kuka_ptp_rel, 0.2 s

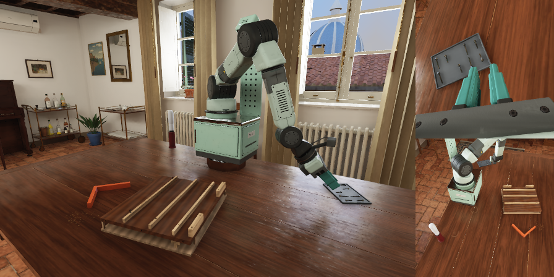R joints -49 59 16 113 115 28 15, 120 483 74, -33 62 -71, 93 34 -14, 19. Camera 928 534 406, -80 -55 -24, -57 82 -1

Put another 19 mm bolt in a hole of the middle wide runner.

PTP_REL {A1 -4.81, A2 3.30, A3 -1.61, A4 -3.14, A5 4.85, A6 3.14, A7 -8.41}
